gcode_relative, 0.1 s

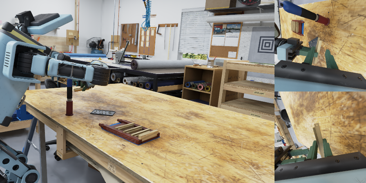R 495 -9 144, 0 70 -72, 8 -71 -70, 18. L 449 45 181, 1 -70 -71, -1 71 -70, 33. Base. Camera -291 -1409 447, 67 72 -19, 74 -67 6

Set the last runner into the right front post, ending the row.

T1 G91 G1 X-2.2 Y-17.8 Z-3.5 A-2.0 B-5.6 C6.3 S0.2
